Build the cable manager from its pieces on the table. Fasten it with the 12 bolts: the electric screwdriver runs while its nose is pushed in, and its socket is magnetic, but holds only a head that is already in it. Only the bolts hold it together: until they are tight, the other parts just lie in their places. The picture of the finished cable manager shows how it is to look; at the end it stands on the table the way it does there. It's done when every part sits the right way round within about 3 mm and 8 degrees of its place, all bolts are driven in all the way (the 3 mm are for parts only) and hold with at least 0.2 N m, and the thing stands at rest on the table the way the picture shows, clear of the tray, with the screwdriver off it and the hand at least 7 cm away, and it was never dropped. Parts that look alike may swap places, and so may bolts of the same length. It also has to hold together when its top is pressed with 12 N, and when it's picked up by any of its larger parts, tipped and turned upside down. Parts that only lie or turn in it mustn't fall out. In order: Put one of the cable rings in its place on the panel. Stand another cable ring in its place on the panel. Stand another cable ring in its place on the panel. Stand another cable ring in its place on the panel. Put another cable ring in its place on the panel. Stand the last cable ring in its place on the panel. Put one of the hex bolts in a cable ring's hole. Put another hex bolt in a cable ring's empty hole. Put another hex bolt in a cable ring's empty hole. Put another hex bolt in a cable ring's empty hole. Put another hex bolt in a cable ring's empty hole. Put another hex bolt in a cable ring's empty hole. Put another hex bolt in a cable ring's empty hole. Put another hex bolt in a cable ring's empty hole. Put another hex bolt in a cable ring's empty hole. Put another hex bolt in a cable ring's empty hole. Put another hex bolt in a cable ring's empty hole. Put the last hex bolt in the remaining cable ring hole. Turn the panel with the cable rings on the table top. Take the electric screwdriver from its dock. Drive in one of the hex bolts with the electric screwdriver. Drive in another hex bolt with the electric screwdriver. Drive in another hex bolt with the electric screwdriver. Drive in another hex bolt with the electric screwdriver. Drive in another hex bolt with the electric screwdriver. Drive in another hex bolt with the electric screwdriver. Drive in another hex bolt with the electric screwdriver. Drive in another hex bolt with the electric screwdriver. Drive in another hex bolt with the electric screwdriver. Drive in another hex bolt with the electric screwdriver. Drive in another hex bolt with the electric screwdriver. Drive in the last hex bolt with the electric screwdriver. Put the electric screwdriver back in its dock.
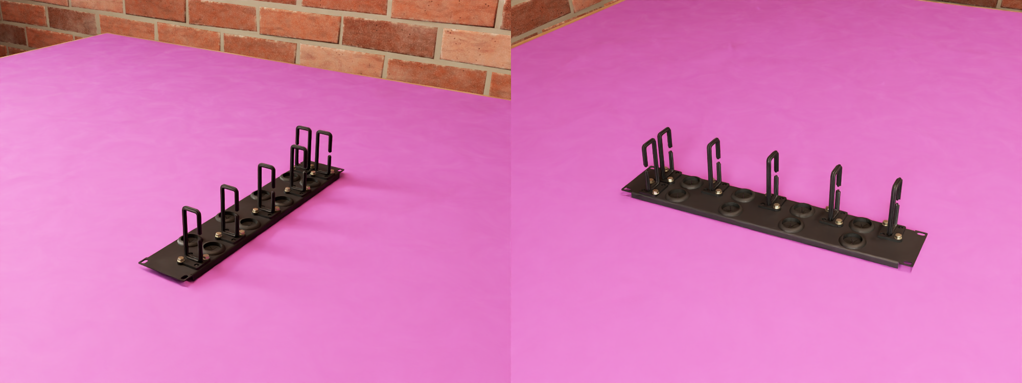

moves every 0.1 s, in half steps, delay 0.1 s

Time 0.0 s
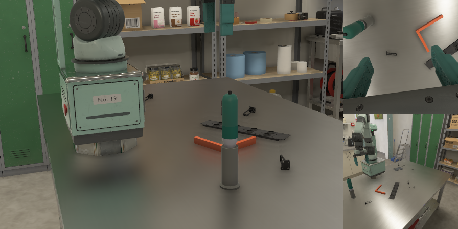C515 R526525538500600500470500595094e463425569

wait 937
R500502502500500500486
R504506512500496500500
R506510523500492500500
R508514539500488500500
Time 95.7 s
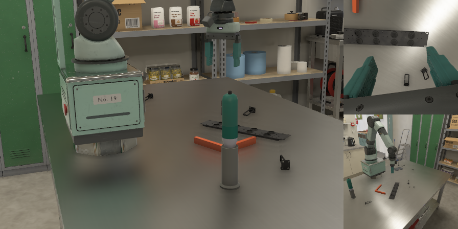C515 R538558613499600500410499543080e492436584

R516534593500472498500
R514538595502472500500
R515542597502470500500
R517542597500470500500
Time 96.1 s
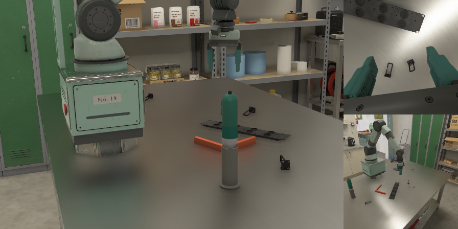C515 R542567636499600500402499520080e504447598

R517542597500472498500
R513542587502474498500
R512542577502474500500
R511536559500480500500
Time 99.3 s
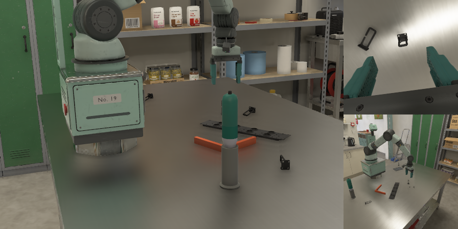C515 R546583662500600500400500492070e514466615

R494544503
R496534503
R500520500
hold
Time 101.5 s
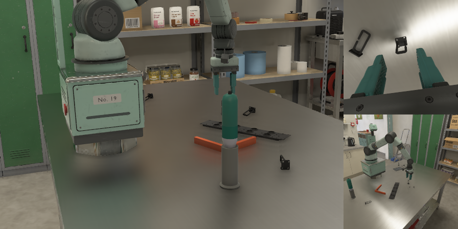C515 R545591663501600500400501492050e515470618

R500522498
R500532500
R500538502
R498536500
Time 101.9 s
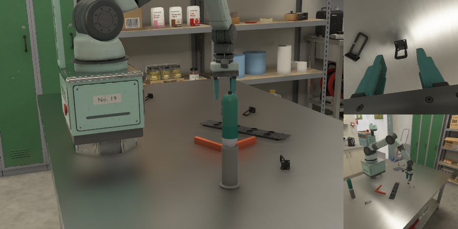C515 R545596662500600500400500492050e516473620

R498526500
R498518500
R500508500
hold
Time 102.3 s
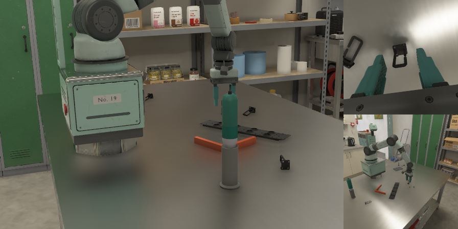C515 R544602662501600500400501492050e517478622

hold
R500500500500500502460
R500500500500500502460
R500500500500500500460
R500500500500500500460
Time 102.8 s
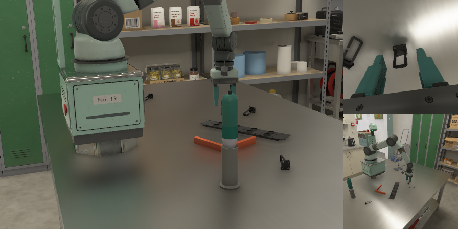C515 R544602662500600500400500492037e518478621

R500500500500500500470
hold
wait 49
R500498498
R498494498
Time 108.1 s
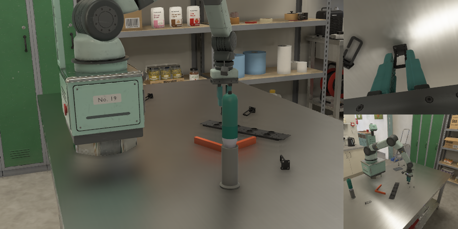C515 R544602662500600500400500492020e518478621

R500486488500496500500
R504480475500490500500
R509476454500482500500
R511474440500476500500
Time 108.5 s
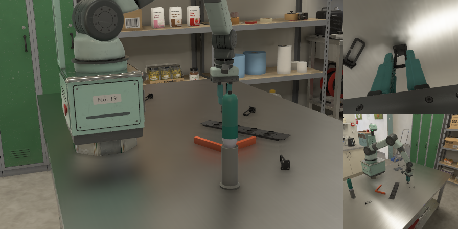C515 R545599660500600500401500488020e518475619

R513480423500470500500
R511490411498464502500
R512494405498460502500
R515490401500460500500
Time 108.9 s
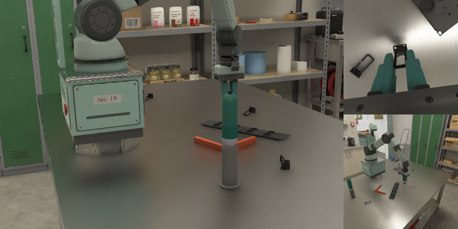C515 R547595641499600500407499463020e521468602

R515490399500460500500
R511494399500460500500
R510498407500464500500
R507502416500468500500
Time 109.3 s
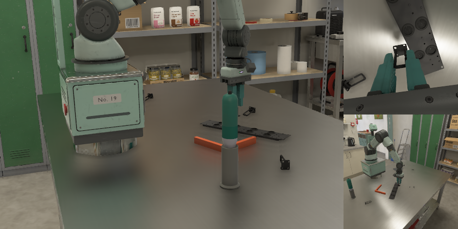C515 R550593620500600500422500438020e523465585

R508506432498474500500
R507508450498482500500
R504510471500488500500
R502512490
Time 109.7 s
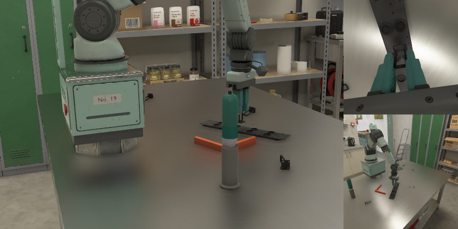C515 R552595607500600499434499425020e524466577

R500508498
hold
hold
hold
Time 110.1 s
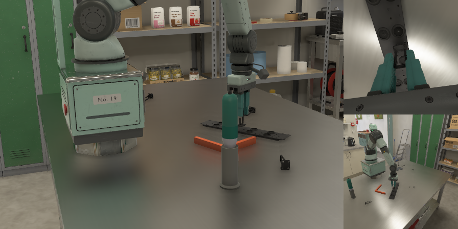C515 R552596606500600500435500424020e524466577

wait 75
R500502500
R500508498
R498514498
R498516498
R498514498500498498500
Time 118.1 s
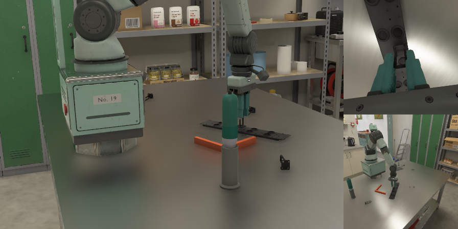C515 R552598606500600500435500424020e525468578

R498512500
hold
R498506500
hold
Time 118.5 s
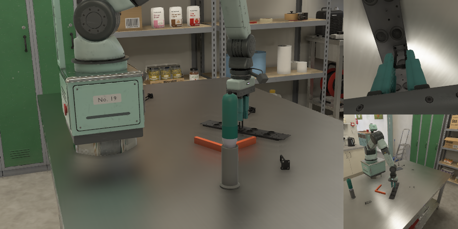C515 R551600606501600499435500424020e525468579

hold
R500508502
hold
hold
hold
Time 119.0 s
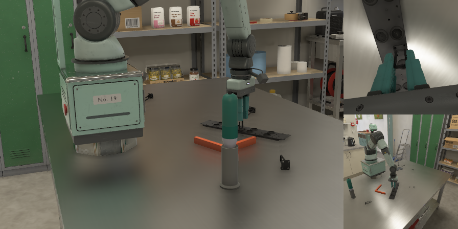C515 R551600606500600499435499424020e525468579

hold
hold
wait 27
R500502500500500500515
R500502500500500500513
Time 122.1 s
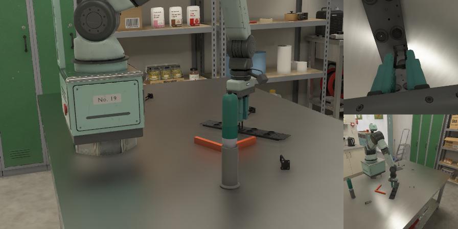C515 R551600606501600499435500424020e526469579

hold
hold
hold
R500500500
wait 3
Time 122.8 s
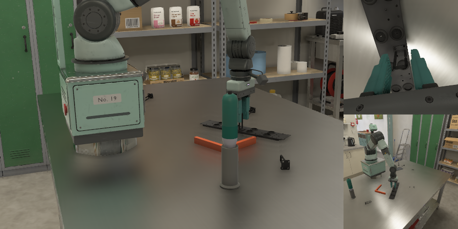C515 R551600606501600499435500424033e526469579

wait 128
R500498500
R500494500
R500486500
R500474500500502500500
R500464502502506500500
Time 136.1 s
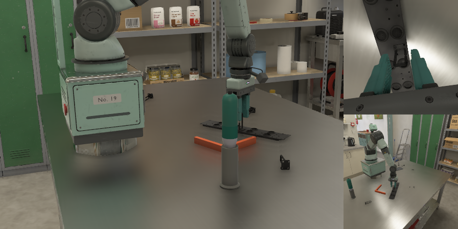C515 R551597606501600499435500424033e524467578

R504460512506512497500
R508462525511522494517
R510472537519532491500
R511486547523542490500
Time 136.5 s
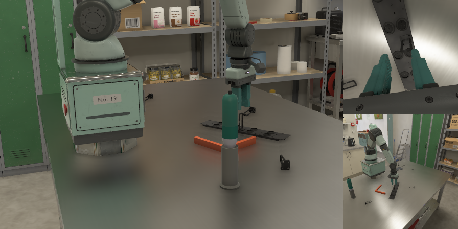C515 R553590611505600507424509435049e520461577

R514498554527548492500
R519506558533552493500
R519510556536554495500
R517510556536552497500
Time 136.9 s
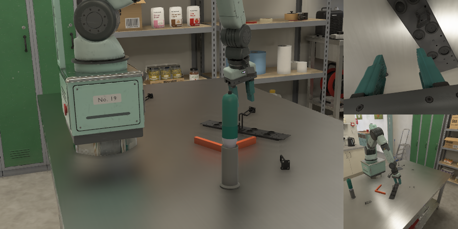C515 R556590621515596523408523467050e520461581

R515506556536550499500
R513506557539548502500
R511508557541546504500
R511508559543546506500
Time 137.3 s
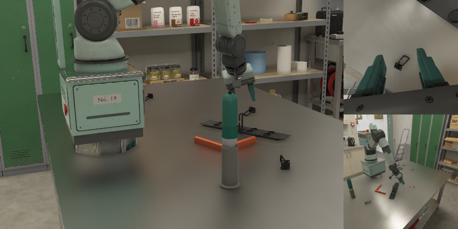C515 R559592635528586543404525515050e524467583

R513508561544546510500
R515508556544542512500
R516508554544538512500
R516508552540532512500
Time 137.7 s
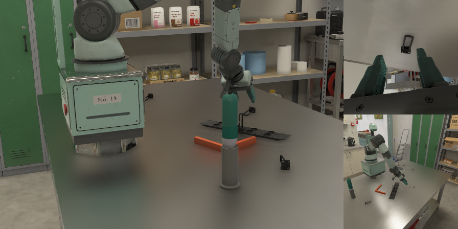C515 R562594646537574556412509547050e529476579

R513510545534524511500
R511510533526518508500
R507510519515510504500
R504508512509504503500
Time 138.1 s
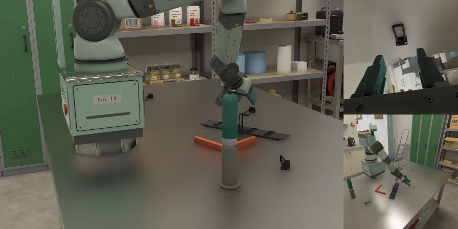C515 R565596655543563565422490562050e535491573

R501504506504502501500
R500502502
hold
hold
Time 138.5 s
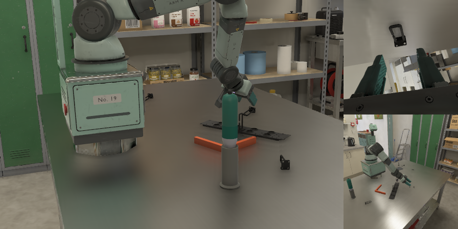C515 R565597656543562566423488562050e535492572

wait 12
R500502500
R501510504
R503520510
R506530515500498498500
R509538517
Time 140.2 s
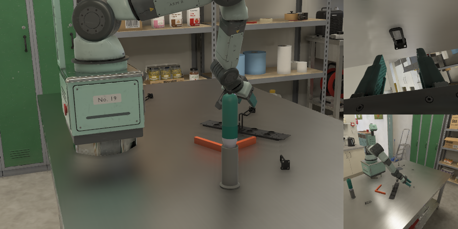C515 R565599656543562566422488562050e536494573

R508534513
R505526509
R503516508
R503510506
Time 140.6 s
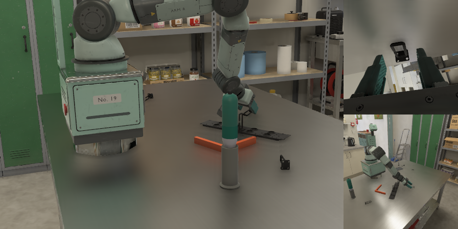C515 R567606660543561566422489561050e537502577

hold
hold
R500500500500500500460
R500500500500500500460
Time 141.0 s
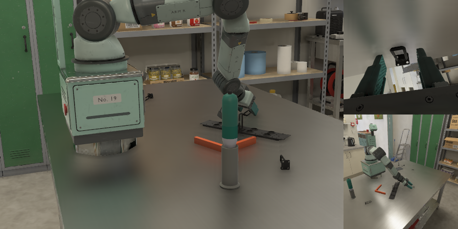C515 R567607660543561566422489561050e538503577

R500500500500500500460
R500500500500500500465
hold
hold
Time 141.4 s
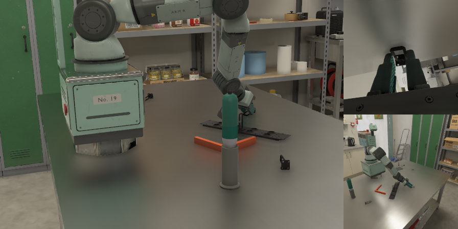C515 R567607660543561566422489561020e538503577

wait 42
R500496500
R500490498
R500484490491498495500
R501480478482494491500
R504478461471490484500
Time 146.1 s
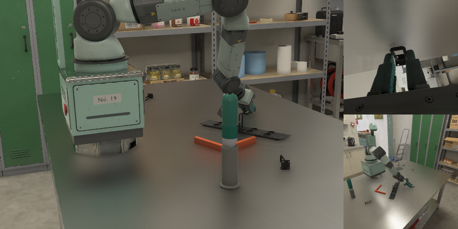C515 R567604659544563564421494561020e536496579

R506482446461486480500
R508484434448480478500
R511486424440476475500
R513490423436474477500
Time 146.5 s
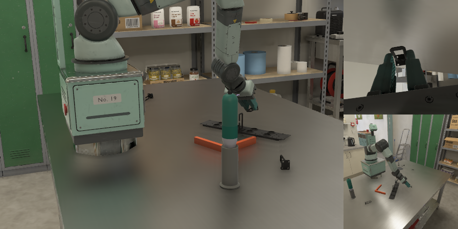C515 R568601646547574548415524547020e529479593

R515492425434472480500
R517490425432470480500
R518488420433470484500
R517488423433470488500
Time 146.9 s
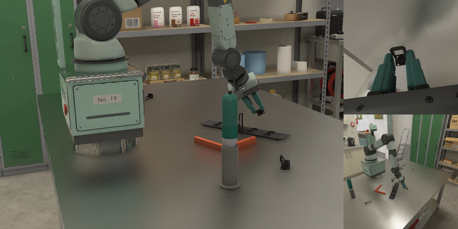C515 R571599630552583521415551510020e518471614

R515490425432470490500
R513494427430468494500
R514494429431470498500
R514496431429470501500
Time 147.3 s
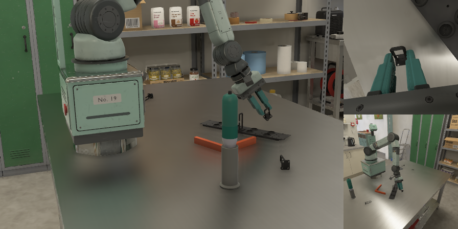C515 R575597614555583492420549465020e507477635

R514496431430470505500
R512500433434472508500
R509504442440476507500
R507510452451482507500
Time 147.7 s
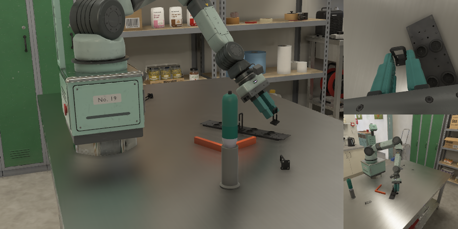C515 R577596600556575466430521431020e498493650

R509512464463488508500
R505512479479492505500
R502512490490496501500
R499508496
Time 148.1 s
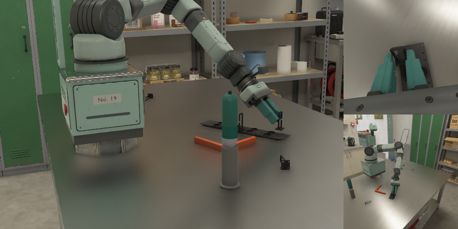C515 R578599593556568454436500423021e495504654

hold
hold
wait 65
R500502500
R500506500
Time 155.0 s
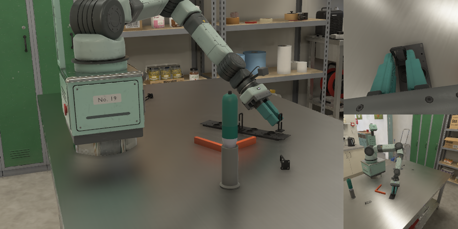C515 R578599593556568453436500423021e495504654

R498510500
R498510500
R500508500
R500506498
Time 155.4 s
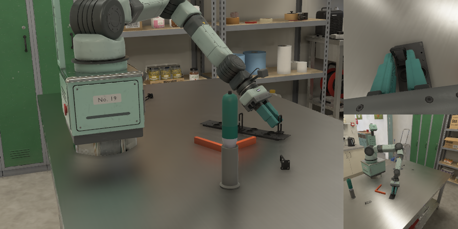C515 R578601593556568453436500423021e495506654

R499504496
hold
R500504498
R500504498
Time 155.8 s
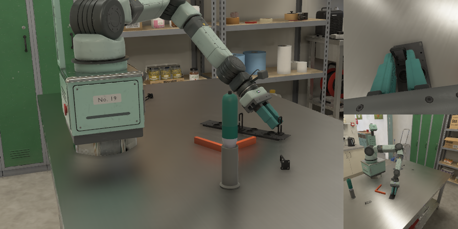C515 R578602592557568453436500423021e496507654

R500504500
hold
hold
hold
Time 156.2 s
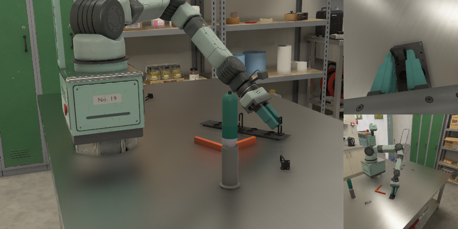C515 R578602592557568453436500423021e495507654

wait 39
R500504500500502502515
R500504500500502502512
hold
hold
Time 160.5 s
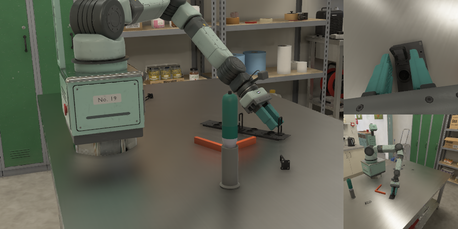C515 R578603592556568453435500424033e496507654

hold
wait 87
R500498500
R498494500
R496482503
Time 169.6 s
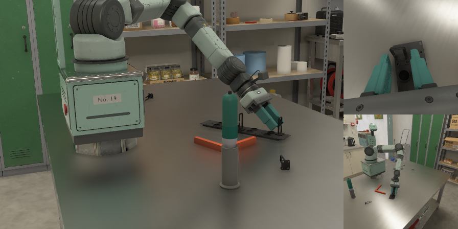C515 R578602592556568453435500424033e496506654

R493466505
R488452504
R484444500500504500500
R484444490502510502507
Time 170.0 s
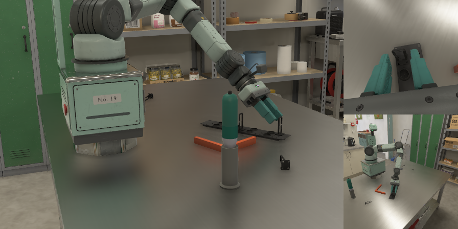C515 R577596593556568453435500424033e494501654

R484456474503518504500
R484474450503526504500
R483494426503536504500
R484508409503542504500
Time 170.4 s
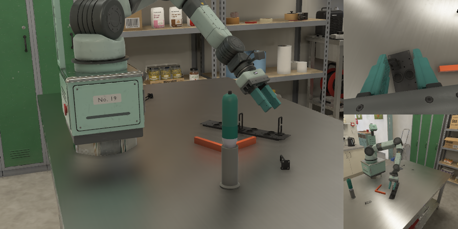C515 R573586585547570446424500435040e497489649

R489516401500546502500
R491520398496546501500e559534461
R489520401494546501500
R489520403492546499500
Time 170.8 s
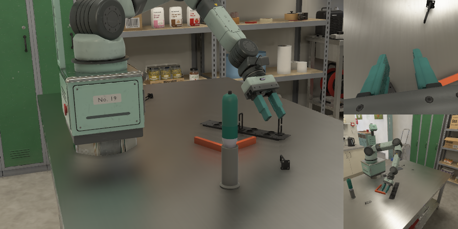C515 R570590564525570433407498463040e510494640

R489520401490544498500e549564464
R489520413487536496500
R491520425487530496500
R496518446491520497500
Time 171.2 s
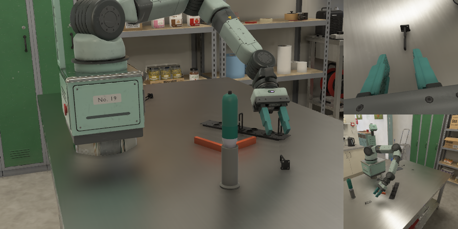C515 R568594546506565424400498491040e518504634

R497516468496512499500
R500508486498506498500
R501504494
hold
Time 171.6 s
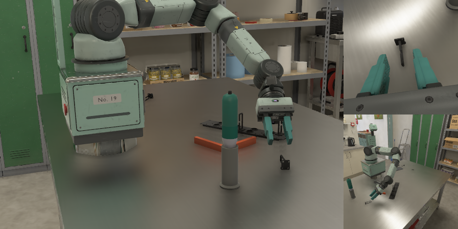C515 R567597538499562421400500502040e522511630

hold
hold
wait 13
R500506498
R499516492
